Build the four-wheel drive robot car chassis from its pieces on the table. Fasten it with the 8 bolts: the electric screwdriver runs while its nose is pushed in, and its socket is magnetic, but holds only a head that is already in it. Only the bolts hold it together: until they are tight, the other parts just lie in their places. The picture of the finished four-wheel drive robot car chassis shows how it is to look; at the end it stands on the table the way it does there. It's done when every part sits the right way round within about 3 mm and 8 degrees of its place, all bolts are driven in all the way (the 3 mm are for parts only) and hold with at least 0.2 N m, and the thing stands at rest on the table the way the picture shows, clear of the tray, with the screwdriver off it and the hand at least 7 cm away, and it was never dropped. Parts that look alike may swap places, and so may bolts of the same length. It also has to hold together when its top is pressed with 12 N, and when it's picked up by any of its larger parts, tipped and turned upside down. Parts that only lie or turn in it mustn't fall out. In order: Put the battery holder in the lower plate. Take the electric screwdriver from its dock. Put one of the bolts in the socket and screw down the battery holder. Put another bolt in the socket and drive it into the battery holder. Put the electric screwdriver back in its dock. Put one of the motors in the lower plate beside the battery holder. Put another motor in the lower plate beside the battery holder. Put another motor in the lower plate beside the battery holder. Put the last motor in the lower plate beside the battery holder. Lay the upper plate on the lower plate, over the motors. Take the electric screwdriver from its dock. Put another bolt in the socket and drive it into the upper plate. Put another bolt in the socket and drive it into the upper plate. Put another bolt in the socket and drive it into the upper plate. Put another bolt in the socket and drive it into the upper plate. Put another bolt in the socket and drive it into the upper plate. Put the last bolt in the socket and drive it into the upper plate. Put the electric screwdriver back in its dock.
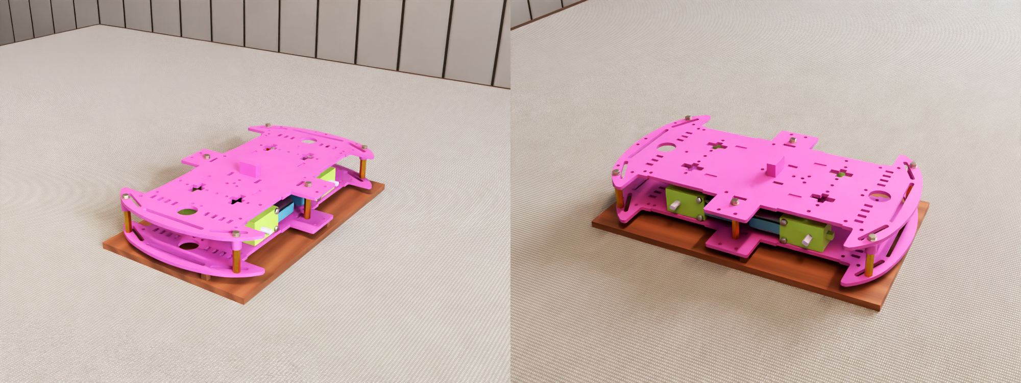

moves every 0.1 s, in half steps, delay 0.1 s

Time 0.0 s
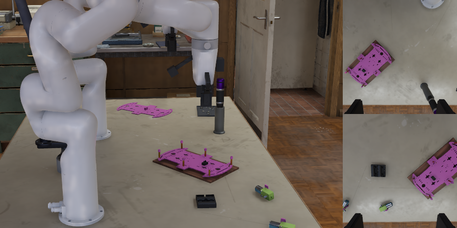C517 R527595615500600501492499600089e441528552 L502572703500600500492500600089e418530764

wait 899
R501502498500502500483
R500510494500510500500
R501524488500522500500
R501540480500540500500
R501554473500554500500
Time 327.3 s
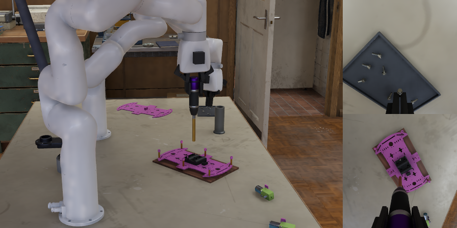C517 R523596658500600499599500512032e448526581 L542653809495598481566489426002e482552748

R527494561502562499500 L448482422476540481500
R525494560502564499500 L446482422475542479500
R525496560501566498500 L447480418476542475500
R527496561500566500500 L449484418478540475500
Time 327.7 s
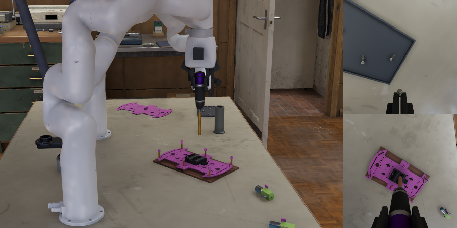C517 R528595670500600499595500468032e457529590 L532649794502594466539468414002e468539746

R525496560500564500500 L453484419479540472500
R528494559501566498500 L455484414480542468500
R525492556501560498500 L459486413480540466500
R521494547500552500500 L467490406481540464500
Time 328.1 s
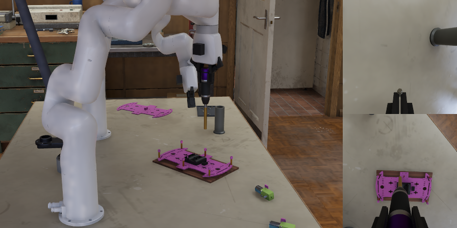C517 R534594683500600499569500428032e466536601 L522646775510586451502450413002e453531746

R515496537500540500500 L478494403481540462500
R510496525502526499500 L488496397482540458500
R505496514502514499500 L495496400483536456500
R505498505 L500498399483534454500
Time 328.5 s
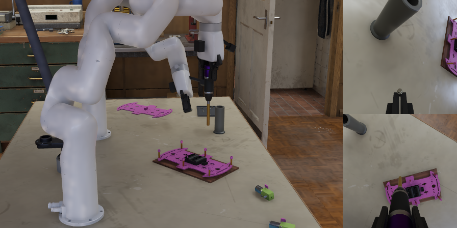C517 R536594689500600500551500414032e470540606 L519645753519574436461446426002e445528744

L507502403485532455500
L515506405487530455500
L521508404487528453500
L525510405489524454500
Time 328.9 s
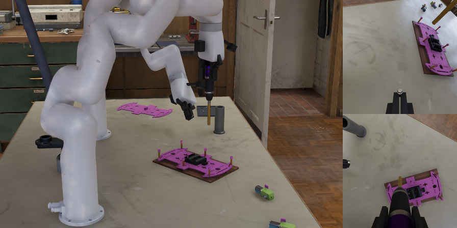C517 R536594689500600500551500414032e470540606 L522646731525559423428459444002e447528743

L527512406490522452500
L527514406490520450500e547516477
L528512408492516452500
L528510410494512459500
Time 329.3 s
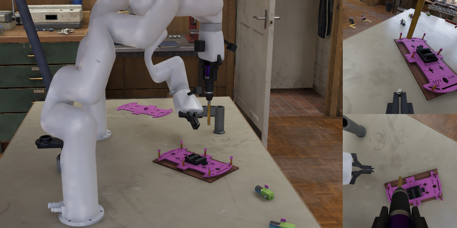C517 R536594689500600500551500414032e470540606 L529649708532542415409489461002e457532738

L528508416496510470500
L527508430496504482500
L522504448498502491500
L515502465
